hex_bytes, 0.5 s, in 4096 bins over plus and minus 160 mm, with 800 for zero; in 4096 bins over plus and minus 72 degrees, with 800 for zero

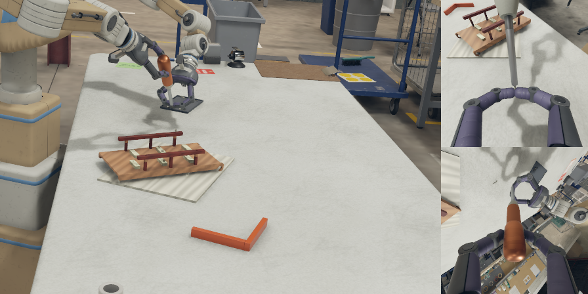R -105 517 1911, 58 54 61, -20 -63 75, 29, tips 0 -24 145, 0 22 146. L -80 673 2028, -20 65 -73, -96 0 26, 0, tips 0 8 128, 0 -6 129. Base. Camera 739, 3 36 93, 100 -9 0

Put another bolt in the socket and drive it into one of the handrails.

7D27F680A8B2819945E2E80080080080080080081380B7FD800800800FFF800800800800800800800800800
